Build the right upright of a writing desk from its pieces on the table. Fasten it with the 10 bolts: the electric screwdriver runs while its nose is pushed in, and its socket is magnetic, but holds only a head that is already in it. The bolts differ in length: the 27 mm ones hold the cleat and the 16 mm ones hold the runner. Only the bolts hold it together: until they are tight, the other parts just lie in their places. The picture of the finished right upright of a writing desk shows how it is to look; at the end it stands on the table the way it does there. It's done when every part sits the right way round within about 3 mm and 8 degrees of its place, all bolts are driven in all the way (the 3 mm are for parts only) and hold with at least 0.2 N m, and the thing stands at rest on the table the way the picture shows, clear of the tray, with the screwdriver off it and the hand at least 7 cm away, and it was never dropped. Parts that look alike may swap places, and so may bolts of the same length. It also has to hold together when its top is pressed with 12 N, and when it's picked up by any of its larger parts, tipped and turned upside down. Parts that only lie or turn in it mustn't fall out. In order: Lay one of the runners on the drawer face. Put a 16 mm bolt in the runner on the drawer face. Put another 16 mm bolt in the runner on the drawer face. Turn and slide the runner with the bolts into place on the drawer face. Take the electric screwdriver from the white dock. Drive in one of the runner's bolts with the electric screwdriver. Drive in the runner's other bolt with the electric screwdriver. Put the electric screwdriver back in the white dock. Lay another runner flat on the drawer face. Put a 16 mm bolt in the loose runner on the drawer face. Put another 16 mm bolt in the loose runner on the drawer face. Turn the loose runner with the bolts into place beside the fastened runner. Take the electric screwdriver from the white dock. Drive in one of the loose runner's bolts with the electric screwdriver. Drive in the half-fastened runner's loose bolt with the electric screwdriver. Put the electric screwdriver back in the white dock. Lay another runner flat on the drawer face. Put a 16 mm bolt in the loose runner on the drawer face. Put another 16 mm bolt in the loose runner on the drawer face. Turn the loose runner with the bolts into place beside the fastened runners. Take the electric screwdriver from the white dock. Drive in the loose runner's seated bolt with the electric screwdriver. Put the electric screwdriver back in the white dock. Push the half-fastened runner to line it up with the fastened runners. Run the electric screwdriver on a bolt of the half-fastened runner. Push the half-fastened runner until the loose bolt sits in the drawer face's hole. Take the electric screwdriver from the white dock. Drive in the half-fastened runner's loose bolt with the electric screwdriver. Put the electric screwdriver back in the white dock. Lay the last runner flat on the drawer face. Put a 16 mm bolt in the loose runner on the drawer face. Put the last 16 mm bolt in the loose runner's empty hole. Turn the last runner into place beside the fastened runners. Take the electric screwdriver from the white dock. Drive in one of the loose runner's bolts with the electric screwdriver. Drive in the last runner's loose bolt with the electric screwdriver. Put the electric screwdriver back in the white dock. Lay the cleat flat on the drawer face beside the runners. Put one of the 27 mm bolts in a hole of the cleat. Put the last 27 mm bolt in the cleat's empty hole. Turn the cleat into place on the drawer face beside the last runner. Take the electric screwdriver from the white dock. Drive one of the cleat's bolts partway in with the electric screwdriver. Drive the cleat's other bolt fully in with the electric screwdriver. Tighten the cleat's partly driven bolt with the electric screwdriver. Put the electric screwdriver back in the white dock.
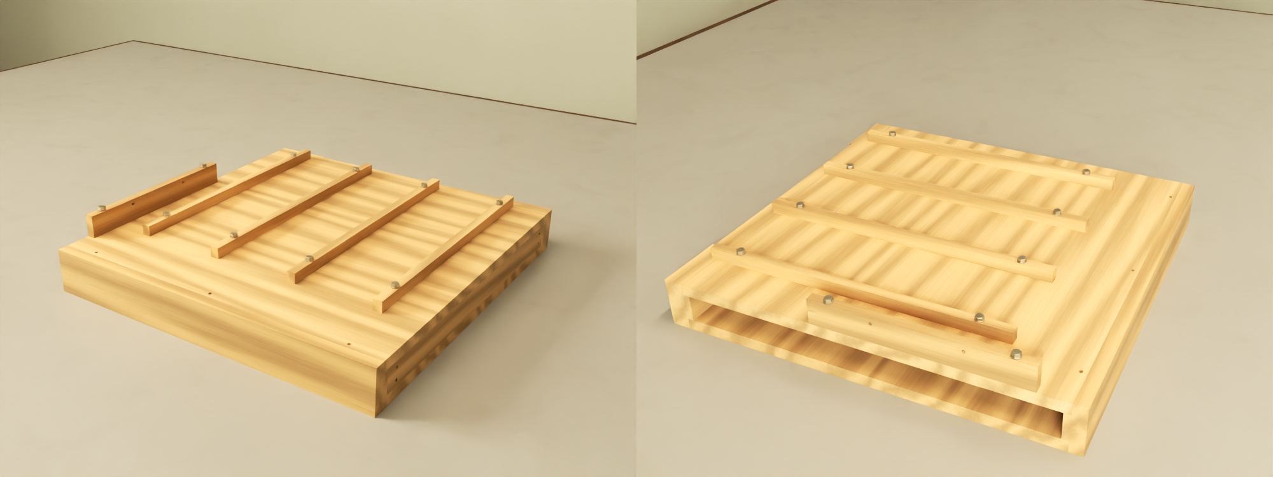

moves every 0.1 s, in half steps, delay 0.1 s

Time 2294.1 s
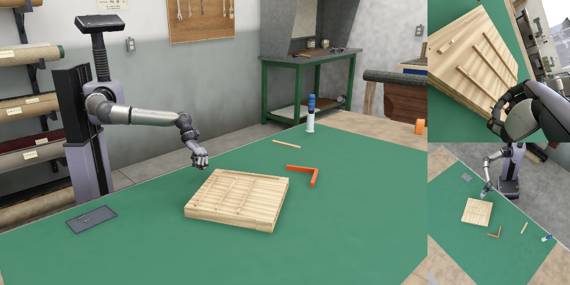C522 R482642540484597481577500436000t515534590i516545591m505536558r492535551e396587564

R552500579494462502500
R554502577494464502500
R551500574494466502500
R547498565494470502500
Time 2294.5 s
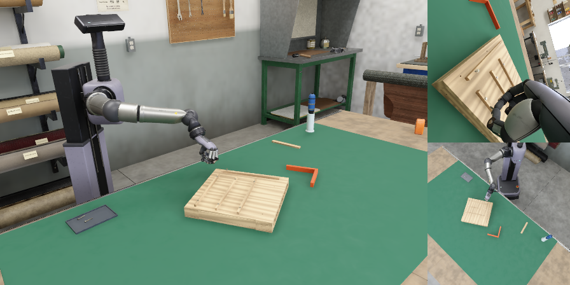C522 R491642551487596475588500453000t515534590i516545591m505536558r492535551e401587567

R531498547
R517498527498488501500
hold
hold
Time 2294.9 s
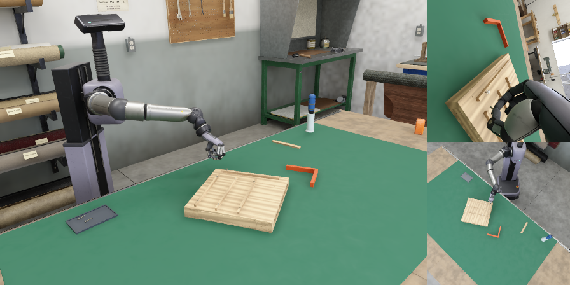C522 R497642559489595471594500465000t515534590i516545591m505536558r492535551e406587570

hold
hold
hold
B505499500
B516496500
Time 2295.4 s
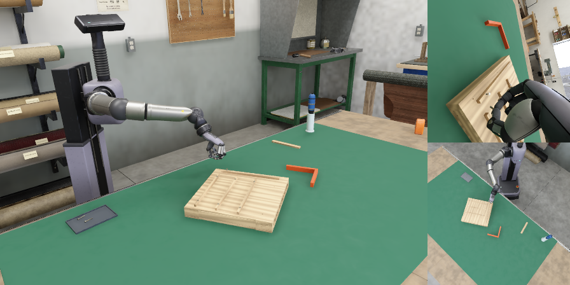C522 R498642560489595471594500466000t515534590i516545591m505536558r492535551e406587571

B529492500
B540489500
B549486500
B556484500
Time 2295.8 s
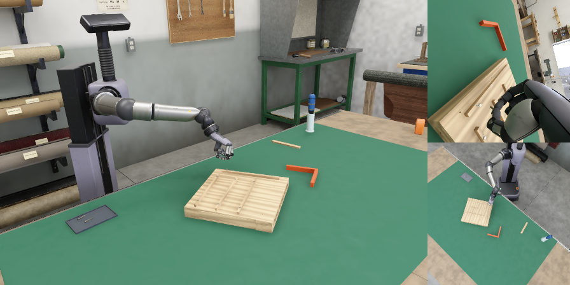C522 R508642556490595471594500466000t515534590i516545591m505536558r492535551e417587566

B560484500
B560484500
B557485501
B551486501
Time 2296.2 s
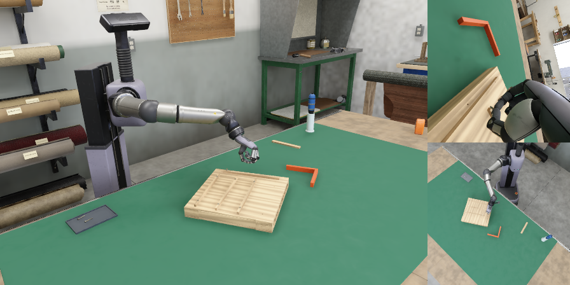C522 R533642546489595471594500466000t515534590i516545591m505536558r492535551e441587557

B542488500
B531491500
B519495500
hold
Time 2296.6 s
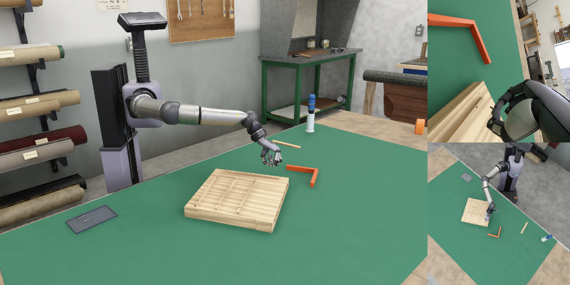C522 R551642539489595471594501466000t515534590i516545591m505536558r492535551e459587550

hold
hold
hold
hold
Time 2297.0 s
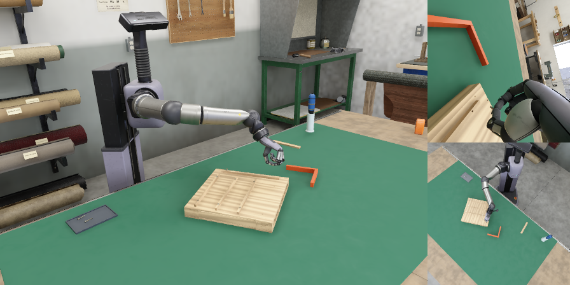C522 R552641539489595471594500466000t515534590i516545591m505536558r492535551e461587549

hold
hold
hold
hold
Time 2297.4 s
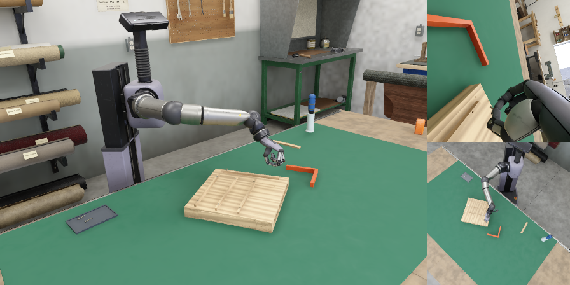C522 R553642539489595471594500466000t515534590i516545591m505536558r492535551e461587550

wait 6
R494504499497500500500
R489516496493502501500
R488526495487504503500
R490532498481504508500
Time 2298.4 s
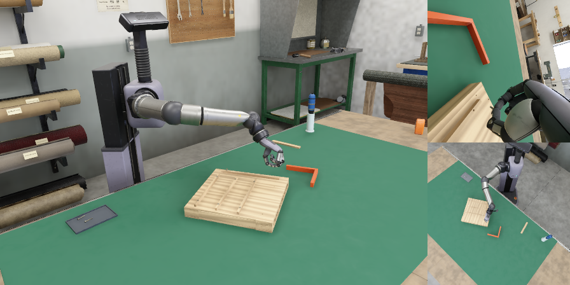C522 R552643538489595469594500465000t515534590i516545591m505536558r492535551e461587549

R494530502476502509500
R498526504478500508500
R498518504482500507500
hold
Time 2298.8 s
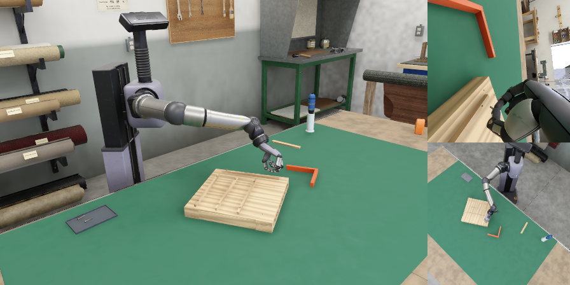C522 R551648538484590459593500464000t515534590i516545591m505536558r492535551e463588551

hold
hold
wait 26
R500500503494500502500
R501500504484500506500
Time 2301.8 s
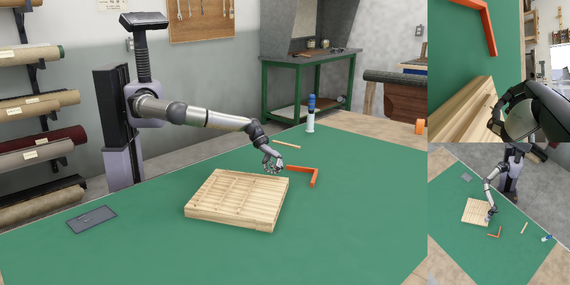C522 R551649538483588456593500464000t515534590i516545591m505536558r492535551e465588552

R501500504476498509500
R502498506471498511500
R502496506469498513500
R501496507467500514500
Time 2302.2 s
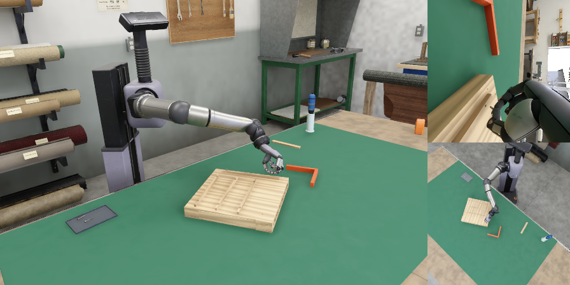C522 R551649538480583448594500465000t515534590i516545591m505536558r492535551e467588555

R499498506467500514500
R499498506467500514500e525512526
R501500504469498513500
R501500504468498511500
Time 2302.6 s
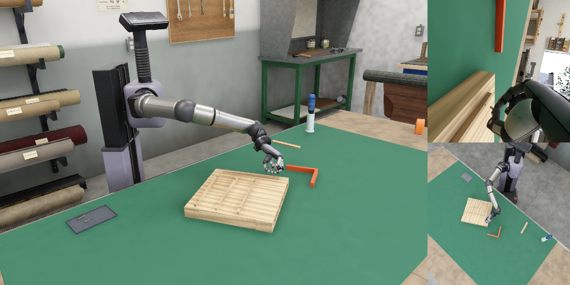C522 R551649538474571434594501465000t515534590i516545591m505536558r492535551e472589559

R501502504466498512500
R501500504466500512500
R499500506467500514500
R502500506469500513500
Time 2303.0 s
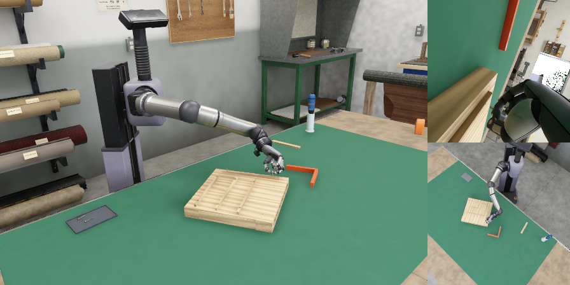C522 R551649538470556423594502465000t515534590i516545591m505536558r492535551e475591564

R499500506469500513500
R499502506468500511500
R499502506468500511500
R499504506471500511500
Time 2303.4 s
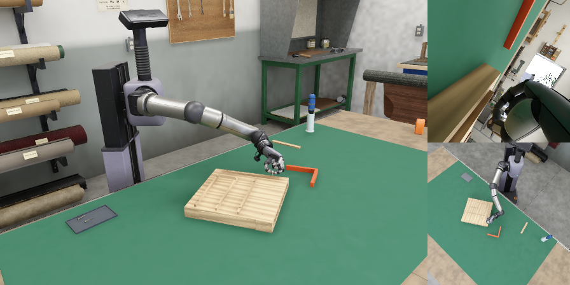C522 R551649538467540414594502465000t515534590i516545591m505536558r492535551e479593570

R499502506478500508500
hold
hold
hold
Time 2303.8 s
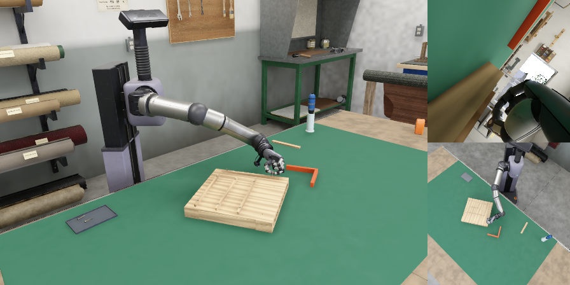C522 R552649538465527410594502465000t515534590i516545591m505536558r492535551e481596574

hold
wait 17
R498500504
hold
hold
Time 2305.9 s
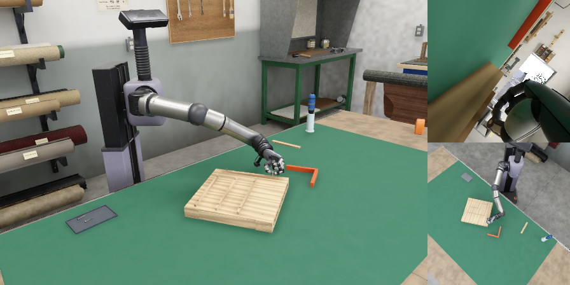C522 R552649538465526410594502465000t515534590i516545591m505536558r492535551e481597574

R500500503
hold
hold
hold
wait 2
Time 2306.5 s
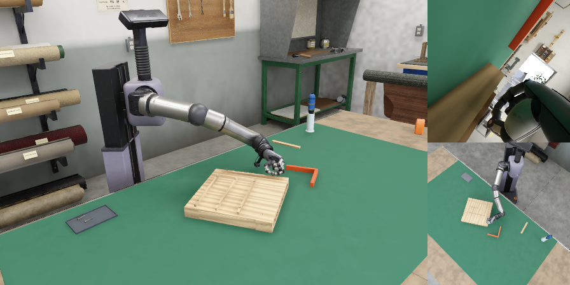C522 R552650538465526410593502465000t515534590i516545591m505536558r492535551e481597575

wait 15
R498500501
R498506501
R497508503
hold
hold
R500498503
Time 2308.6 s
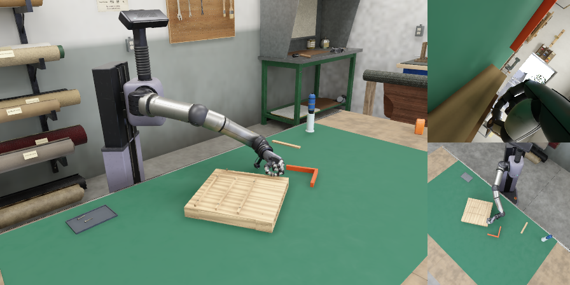C522 R552651538465526410593502465000t515534590i516545591m505536558r492535551e481598575

hold
hold
hold
hold
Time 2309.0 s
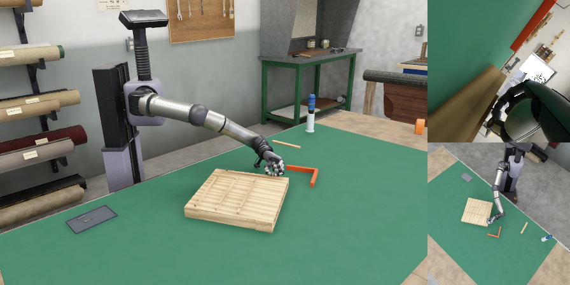C522 R552651538465526410593502465000t515534590i516545591m505536558r492535551e481598575

hold
Rr500499501
hold
hold
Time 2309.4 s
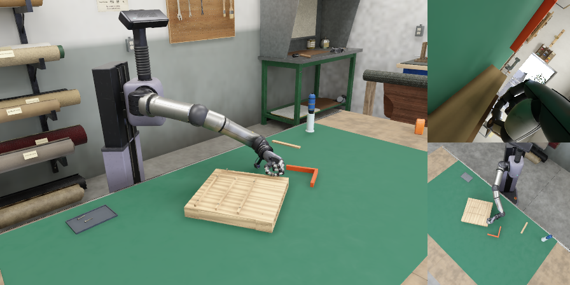C522 R552651538465526410593502465000t515534590i516545591m505536558r492535551e481598576

hold
Rt500499500i500501500m500500501r500500501
Rt499496501i499504501m500500503r500500502
Rt500494501i499506501m500500504r500500503
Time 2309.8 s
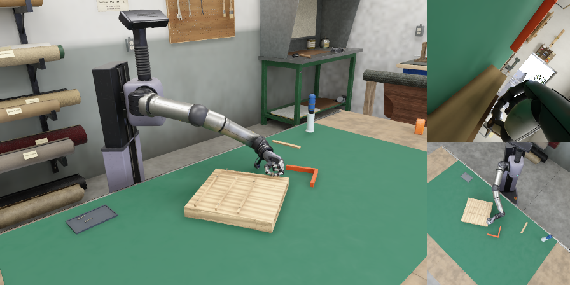C522 R552651538465526410593502465000t515534590i516545591m505536559r492534552e481598576

hold
hold
hold
hold
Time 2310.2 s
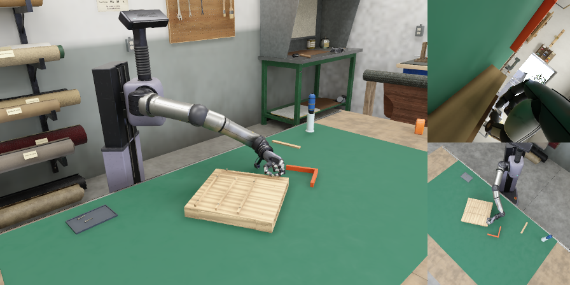C522 R552651538465526410593502465002t515529591i515551592m505536562r492534555e481598576

hold
hold
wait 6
R502492509506500498500
R506484516513500494500
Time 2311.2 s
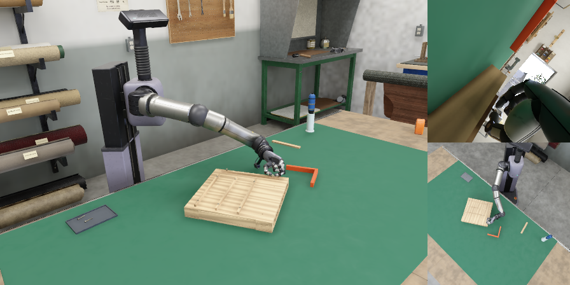C522 R552651538465526410593502465003t515528591i515551592m505536562r492534555e481598576

R506476516527500488500
R502474509538500484500
R497474497549500480500
R494474492552502478500
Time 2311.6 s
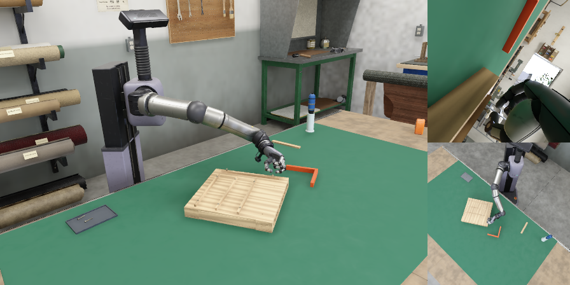C522 R553649540467541415594502465003t515528591i515551592m505536562r492534555e480594573

R494476489552502478500
R495478491547502479500e458478444
R496482493534500485500
R496488495521500491500
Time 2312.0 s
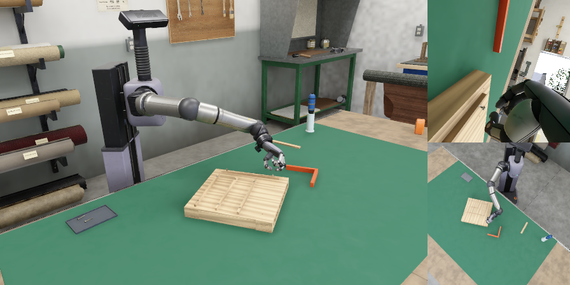C522 R552646539473566430593500464003t515528591i515551592m505536562r492534555e475588563

R499492498
hold
hold
hold
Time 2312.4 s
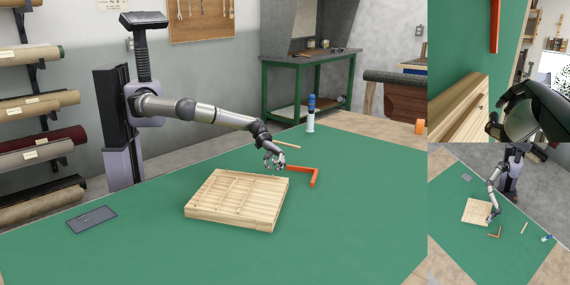C522 R552646539475571434593500464003t515528591i515551592m505536562r492534555e472587560

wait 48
Rt500496504i499505505m500500504
Rt500485512i500517513m499503520
Rt500471514i503530513m499522537
Rt499468508i505531506m500542536
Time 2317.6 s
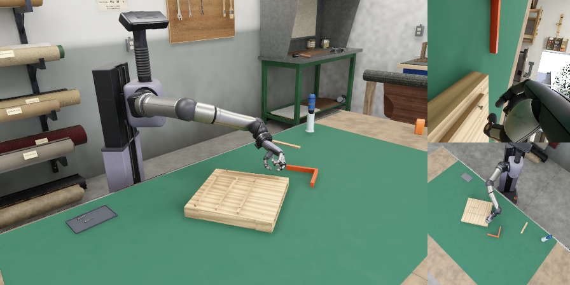C522 R552646539475571434593500464010t515524596i514557598m505536569r492534555e472587560

Rt498475501i505519500m501550522
Ri503509498m501531506
Rm501517500
hold
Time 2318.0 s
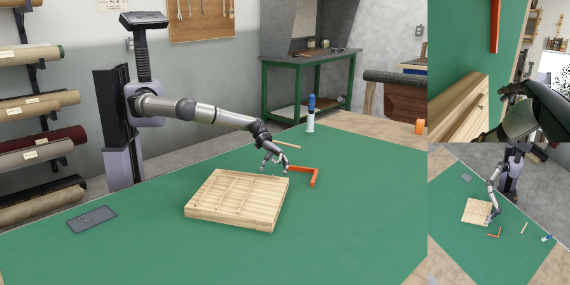C522 R552646539475571434593500464081t513491604i519587605m505584605r492534555e472587560

hold
R496496501501498502500t500503501i500497501m500497500
R478494495510486502500
R454492486522470505500t500507501i500493501
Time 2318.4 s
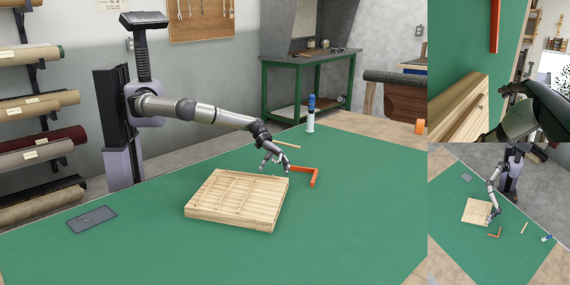C522 R552646539475571434594500465081t513490603i520588604m506589605r492534555e472587560

R434490477532456507500t500504501i500497501
R419490471540448508500t500508502i500496501m500496501
R416490471543442508500t500516502i500493501m500491501r500500498
R415490472543440508500t500520501i500490501m500489500
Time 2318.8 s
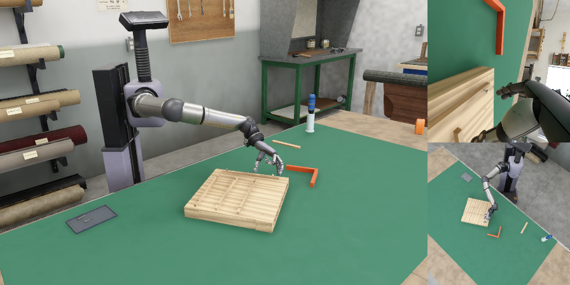C522 R544645536484579441598508484075t513496605i520583606m505585605r492534555e459584548

R416488471545440507500t500521500i500490501m500490500r500500498
R419488468545440507500t501517498i500491500m500491499r500500498
R419488465545440507500t501514496i499491499m500492499r500500498
R418488464545440507500t499496499i500507499m500497500r500500503
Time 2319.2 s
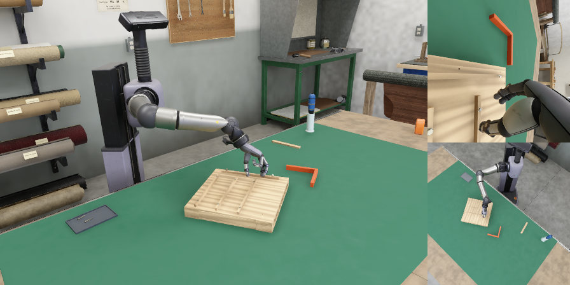C522 R531644531496591458598513518040t513520606i520571607m505572605r492534553e438586538

R418488464545440507500i501501499m500495501
R418488464545438507500t499494500i501494499m500496500
R417490465545438507500i500493499m500495500r500500501
R418490467546438506500t500505500i500489500m500494500
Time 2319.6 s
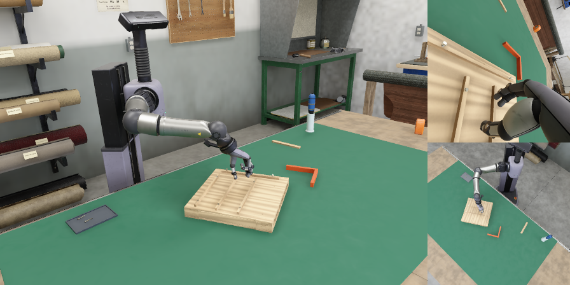C522 R518643526501598480586510550037t513518605i520569606m505566606r492534555e428589535

R423490470544442505500t500504500i500495500m500495500
R433490472541446505500i500495500m500495500
R452490480529462504500t500502500i500495500m500495500
R474492490517478502500t500505499i500496499m500498499
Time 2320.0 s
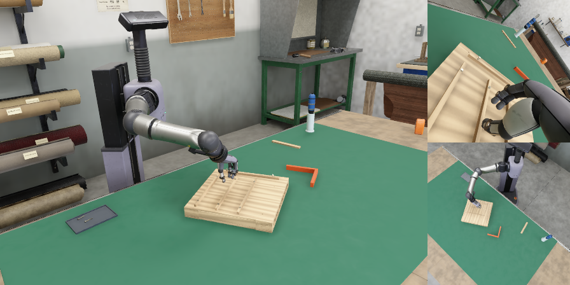C522 R506642521500600503565497576025t513522605i520560606m505560605r492534556e429590535

Rt501515496i499492498m500494498r500500498
Rt502523492i498488497m499490496
Ri499490497r500500497
Rt499488503i501504501m500502502r500500501
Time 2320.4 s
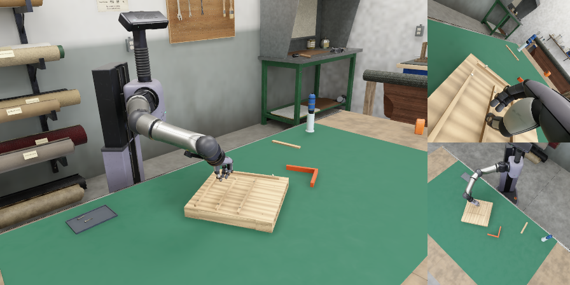C522 R503642520499599511558492581005t514535601i519551604m505553603r492534554e432590536

Ri501507502
Rm501506503 B500500506
Rr500500501 B500500520
B500500538
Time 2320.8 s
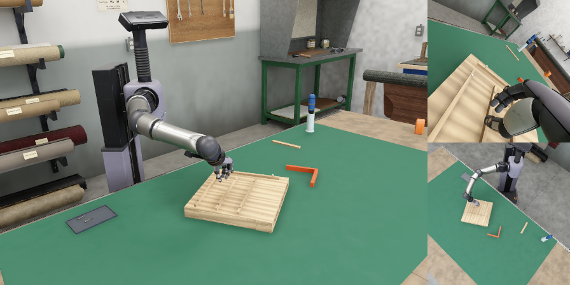C522 R503642521498599511557492581016t513525604i520555605m505554605r492534555e433590536

B499500552
B499500559
B500501558
B500501549
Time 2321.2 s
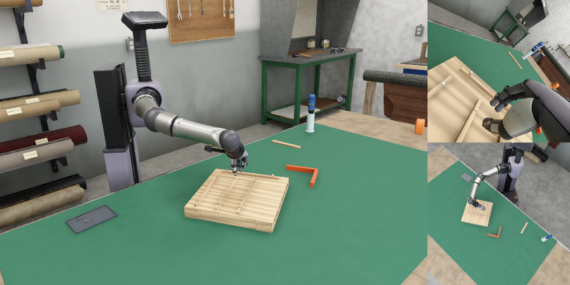C522 R520642536497599511545492589019t513523604i520555605m506555605r492534555e448590541

B500500534
B500500516
hold
hold
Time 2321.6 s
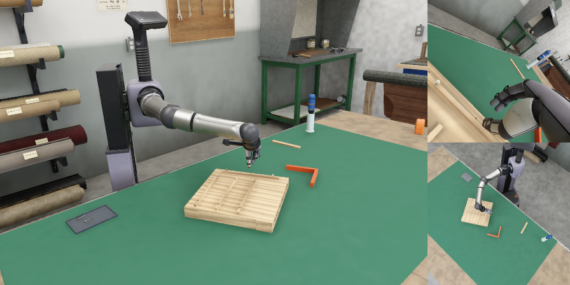C522 R531642549496599510536492593020t513523604i520555605m506555605r492534555e459590547

hold
hold
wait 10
R498502501
R497512499
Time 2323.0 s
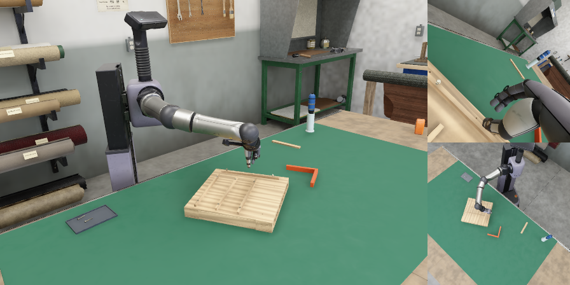C522 R531642549496599510536492593020t513523604i520555605m506555605r492534555e459590547

R496522497
R496526497
R496524497
R497516499
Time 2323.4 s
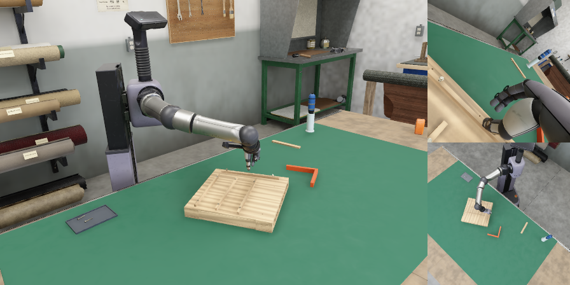C522 R531644548496599510536492593020t513523604i520555605m506555605r492534555e459590547

hold
hold
hold
hold
